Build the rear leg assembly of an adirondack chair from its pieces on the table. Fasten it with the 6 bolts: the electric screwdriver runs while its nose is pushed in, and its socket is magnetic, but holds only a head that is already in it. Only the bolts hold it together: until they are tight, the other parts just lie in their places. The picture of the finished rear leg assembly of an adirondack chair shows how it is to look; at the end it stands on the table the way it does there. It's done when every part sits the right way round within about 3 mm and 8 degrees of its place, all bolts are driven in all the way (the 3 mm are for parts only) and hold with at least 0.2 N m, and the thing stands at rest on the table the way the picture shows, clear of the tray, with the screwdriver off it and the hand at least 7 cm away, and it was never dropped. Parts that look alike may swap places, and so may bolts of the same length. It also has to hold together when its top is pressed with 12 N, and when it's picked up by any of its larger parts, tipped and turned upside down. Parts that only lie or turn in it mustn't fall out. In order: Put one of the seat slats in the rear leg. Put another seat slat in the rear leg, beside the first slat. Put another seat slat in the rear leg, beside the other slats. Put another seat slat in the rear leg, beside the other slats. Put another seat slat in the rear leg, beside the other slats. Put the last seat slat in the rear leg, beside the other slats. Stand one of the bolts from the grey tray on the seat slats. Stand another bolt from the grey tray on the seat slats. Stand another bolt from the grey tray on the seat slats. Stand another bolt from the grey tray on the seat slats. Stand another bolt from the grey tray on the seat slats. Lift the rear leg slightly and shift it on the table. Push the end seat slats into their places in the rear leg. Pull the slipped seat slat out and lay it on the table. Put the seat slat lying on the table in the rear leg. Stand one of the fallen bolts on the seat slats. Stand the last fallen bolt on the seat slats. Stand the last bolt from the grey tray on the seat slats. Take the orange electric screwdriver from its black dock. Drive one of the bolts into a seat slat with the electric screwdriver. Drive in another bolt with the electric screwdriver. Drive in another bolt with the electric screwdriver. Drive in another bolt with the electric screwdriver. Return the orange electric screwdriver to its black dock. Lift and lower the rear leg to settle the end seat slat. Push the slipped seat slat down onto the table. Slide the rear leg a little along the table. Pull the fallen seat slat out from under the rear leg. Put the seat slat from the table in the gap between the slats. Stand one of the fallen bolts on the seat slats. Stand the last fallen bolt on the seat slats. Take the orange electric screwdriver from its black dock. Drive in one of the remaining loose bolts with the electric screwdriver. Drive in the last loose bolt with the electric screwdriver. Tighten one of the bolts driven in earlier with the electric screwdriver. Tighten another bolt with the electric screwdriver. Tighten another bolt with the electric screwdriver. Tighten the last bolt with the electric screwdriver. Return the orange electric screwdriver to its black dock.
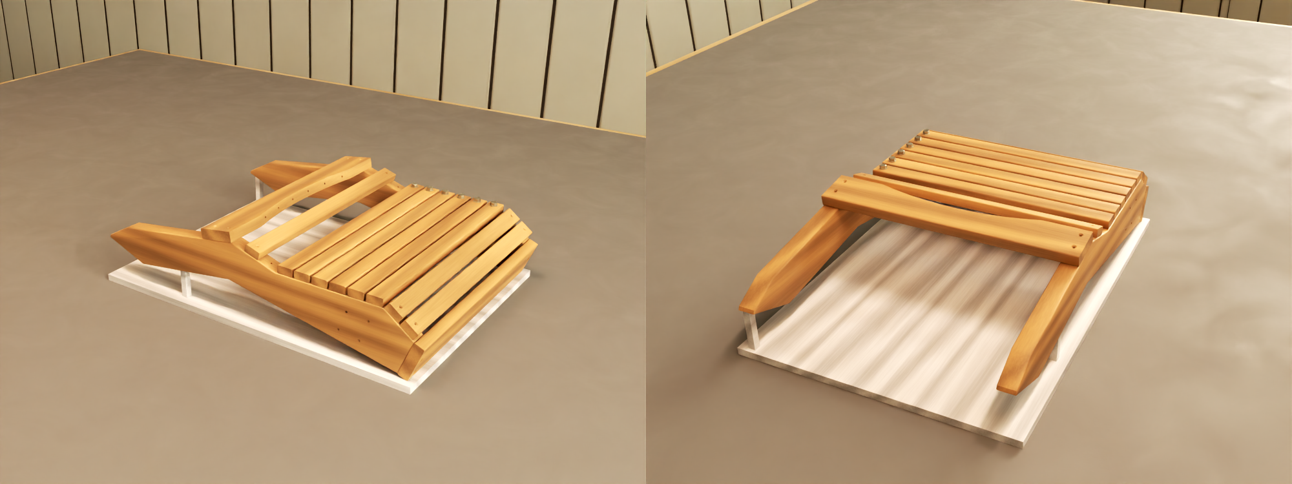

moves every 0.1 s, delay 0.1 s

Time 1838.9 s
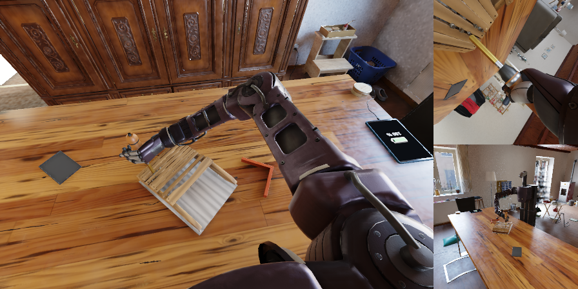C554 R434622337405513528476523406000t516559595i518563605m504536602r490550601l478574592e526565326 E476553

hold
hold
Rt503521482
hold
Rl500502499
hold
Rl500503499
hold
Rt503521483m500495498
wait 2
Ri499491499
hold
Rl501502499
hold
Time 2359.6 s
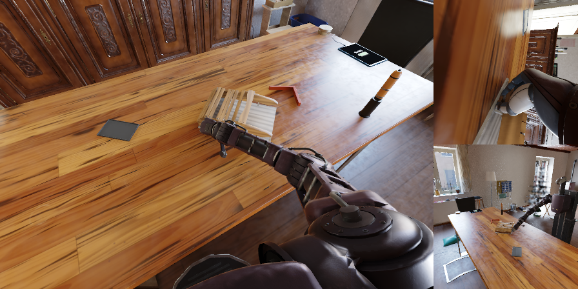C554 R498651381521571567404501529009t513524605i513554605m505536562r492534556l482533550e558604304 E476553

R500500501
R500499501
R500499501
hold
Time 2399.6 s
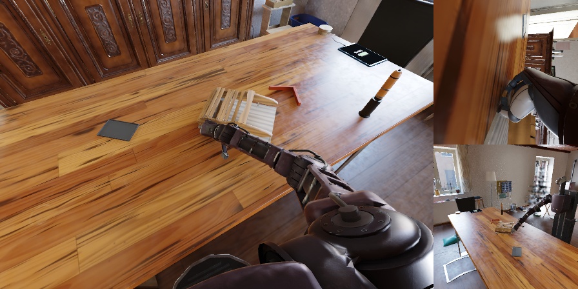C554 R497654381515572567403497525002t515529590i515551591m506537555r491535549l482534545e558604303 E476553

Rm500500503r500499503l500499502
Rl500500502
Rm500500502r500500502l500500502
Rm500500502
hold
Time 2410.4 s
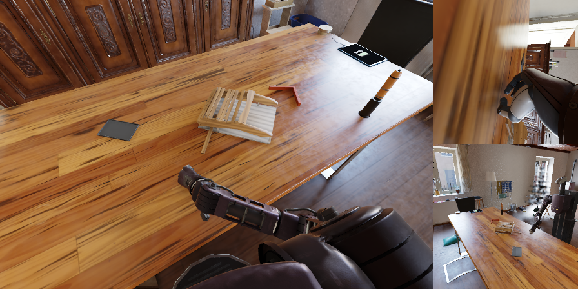C554 R481654329515572567403497525003t514528591i515551591m506537562r492534555l482532550e559622273 E476553

R499496500t500494500
R499492500
R499488500i500501500
R500487505496500501500
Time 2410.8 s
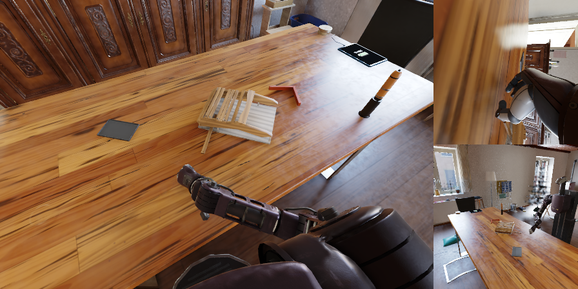C554 R481652329515572567403497525012t514522591i514557591m506537562r492534555l482532550e559622273 E476553

R502490511490500503500
R504494517485500505500
R505496521483500505500
R506496523482500505500
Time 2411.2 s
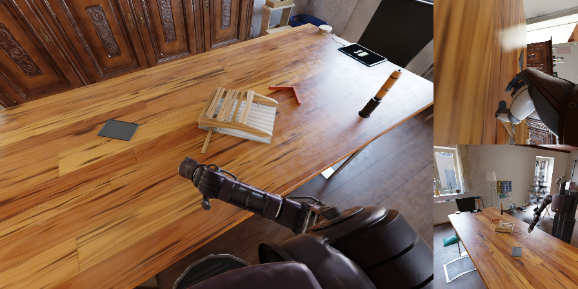C554 R482649333512581557404496526012t514522591i514557592m506537562r492534555l482532550e560620279 E476553

R506496523481500506500
R505497522481500506500
R506497523481500506500
R507497523481500506500
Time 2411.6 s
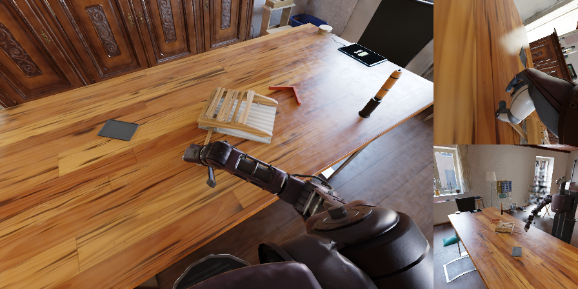C554 R485648341506594535404496527012t514522591i514557592m506537562r492534555l482532550e562613290 E476553

R507496523481500506500
R507496523481500506500
R506496522481500506500
R507498521483500505500
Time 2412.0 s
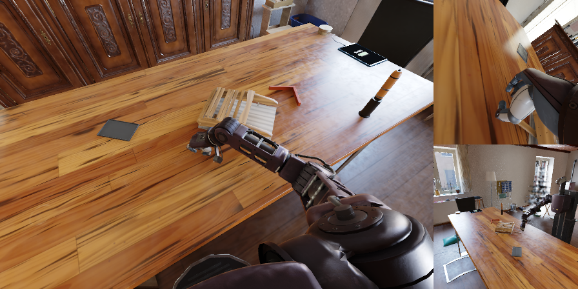C554 R487647350498599510404495528012t514522591i514557592m506537562r492534555l482532550e562607299 E476553

R506499520485500505500
R505501518489500503500
R504503516494500502500
R503504511
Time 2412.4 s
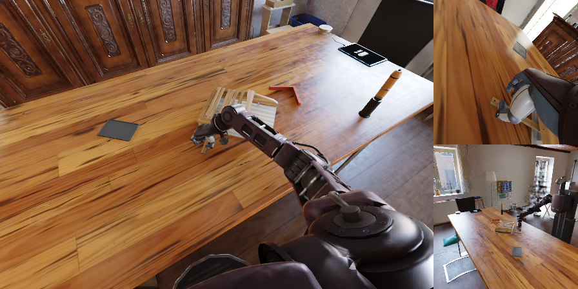C554 R490647357492599491404495529012t514522591i514557592m506537562r492534555l482532550e557603305 E476553

R502504506
R500502502
R500500501
hold
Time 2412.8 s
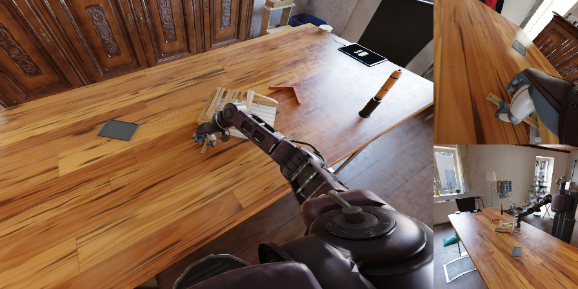C554 R490649360492599491404495529012t514522591i514557592m506537562r492534555l482532550e555602307 E476553

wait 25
R500501500
R501502502
R501505505501499501500
R502510509501499502500
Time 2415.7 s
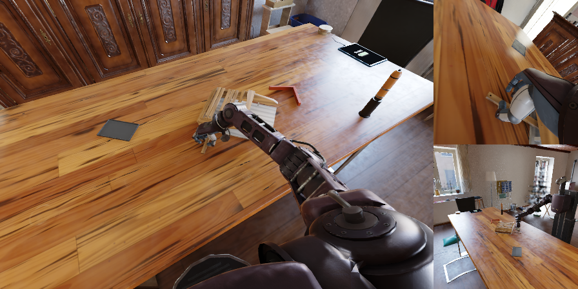C554 R491649361492599491404495529012t514522591i514557592m506537562r492534555l482532550e554602307 E476553

R502513509501499503500
R501512506
R501508502501499501500
R500504500
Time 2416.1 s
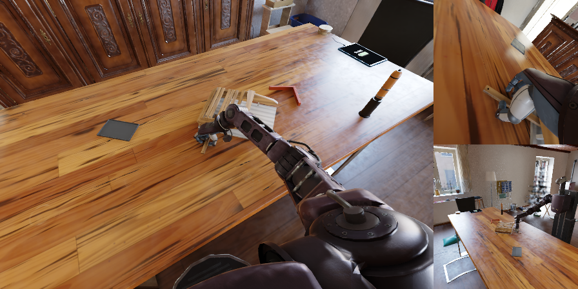C554 R491654364489599491404492528012t514522591i514557592m506537562r492534555l482532550e551602307 E476553

R500502499
hold
hold
hold
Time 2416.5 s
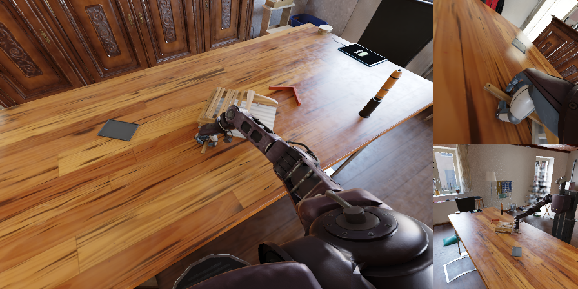C554 R492655364489599492404491527012t514522591i514557592m506537562r492534555l482532550e550603307 E476553

R500499499
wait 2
R499500499
R499501499
R499501499
R500501499
R500501499
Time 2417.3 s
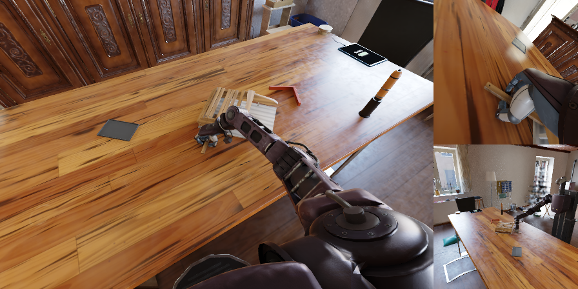C554 R492655364489599492404491527012t514522591i514557592m506537562r492534555l482532550e550603307 E476553

R500501499
R500501499t500502500i500498500
R500501499t500505500i500495500
hold
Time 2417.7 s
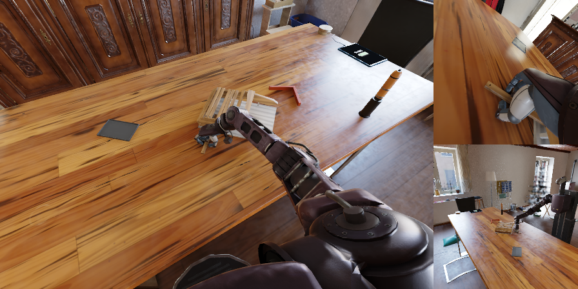C554 R492656364489599492404491527011t514523591i514556592m506537562r492534555l482532550e550603307 E476553

Ri501495500
Ri501495500
Ri501495500
Rt500498500i500499500
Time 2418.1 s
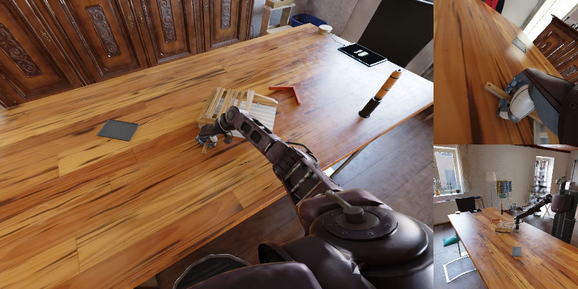C554 R492656364489599492404491527005t514526591i515550592m506537562r492534555l482532550e550603307 E476553

Rt500501499i500498498m500500499r500500499l500500499
Rt501504498i501496497m500500497r500500497l500500498
Rt501507497i501493496l501500498
R499500499i501494498m500500497l501500498
R499500499m500500497r500500498l501500498
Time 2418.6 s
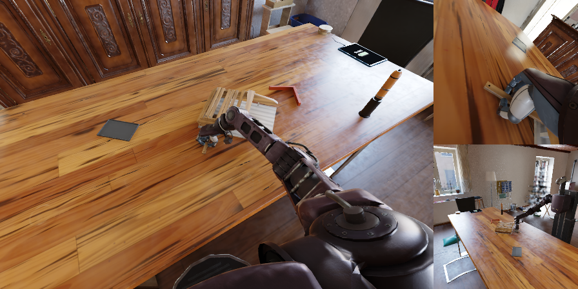C554 R492656364489599492404491527003t515527589i516548590m506537560r492534553l482532548e550603307 E476553

Rr500500498l500500498
R499500499t500505499i501495498m500500497r500500498l500500498
R500501499r500500498l500500498
Rm500500498r500500498
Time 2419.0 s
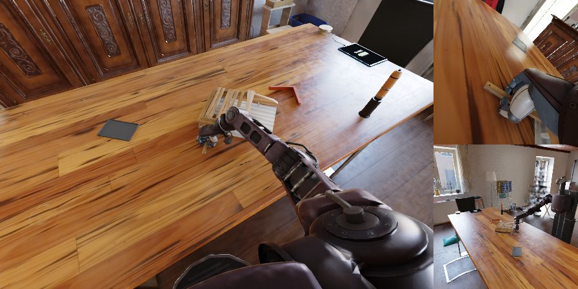C554 R492656364489599492404491527000t515529589i516545590m506537557r492534551l483532546e550603307 E476553

Rt501505499i501495498m500500498r500501498l500501498
Rm500500498r500501498
hold
Rt500505498i500494497m500501499r500501499l500501499
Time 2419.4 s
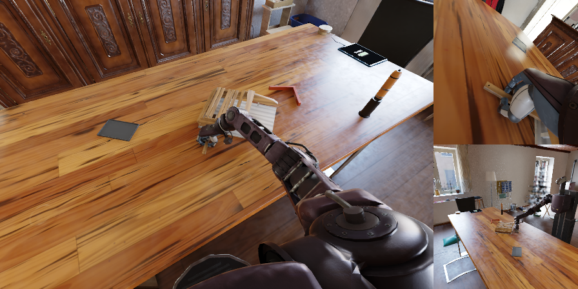C554 R492656364489599492404491527000t515530589i517545591m506537554r492535548l483533544e550603307 E476553

Rm500501499r500501499
hold
Ri501494497l499501500
Rt501505499
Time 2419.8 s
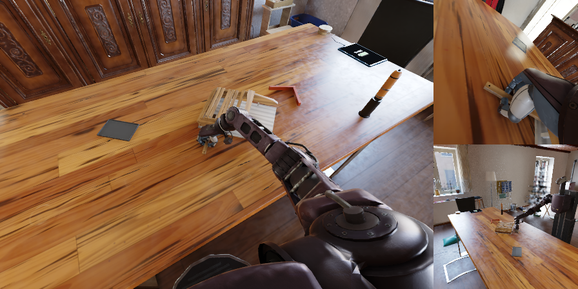C554 R492656364489599492404491527000t515530589i516545591m506538553r492536547l482535543e550603307 E476553

hold
hold
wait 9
Rt500506498
hold
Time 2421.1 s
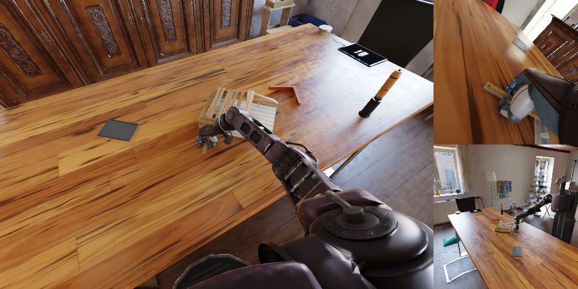C554 R492656364489599492404491527000t515530589i516545591m506538553r492536547l482535543e550603307 E476553

hold
hold
hold
hold
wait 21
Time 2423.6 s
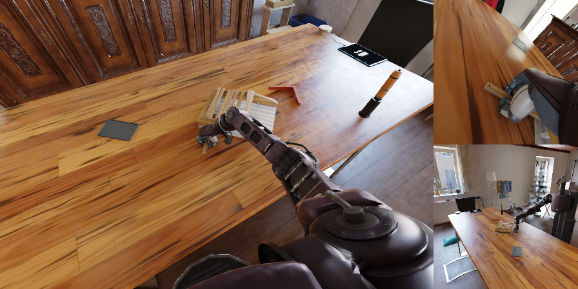C554 R492656364489599492404491527000t514530589i516545591m506538553r492536547l482535543e550603307 E476553

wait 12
R499501499t501505498i501494497
Rt501504499i501495498
R498501498
R498500497
R497499493t501504499i501496498
R497499489
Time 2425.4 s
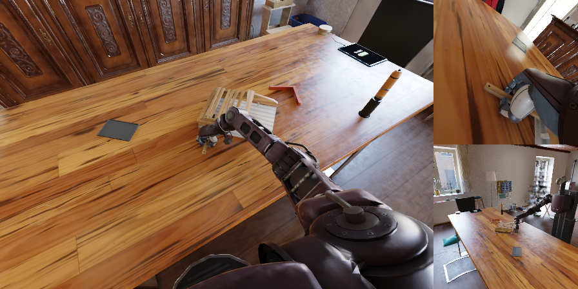C554 R491656364489599492404491527000t514530589i516545592m506538553r492536547l482535543e550603307 E476553

R496498483
R495499479m500500501
R494499477
R494500477r500500501
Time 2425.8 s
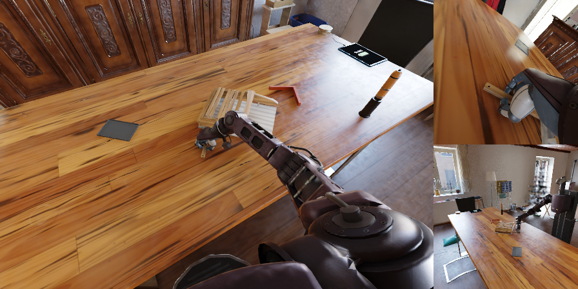C554 R490656358489599492404492527000t514530590i516545592m506538553r492536547l482535543e554605304 E476553

R493500477
R493500477
R493499478
R493499478
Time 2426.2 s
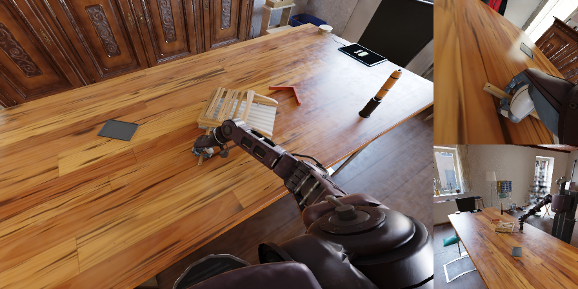C554 R488656350489599492404491527000t514530590i516545592m506538554r492536548l482535543e558608300 E476553

R493500477
R493500477
R494500478
R494500478l500500501
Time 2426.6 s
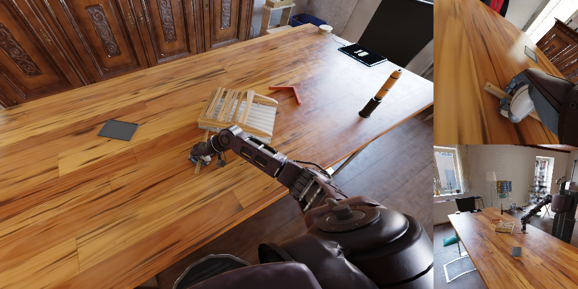C554 R485656341489599492404491527000t514530590i516545592m506538554r492536548l482535543e560610296 E476553

R494500481
R495500485
R497500490
R498501494
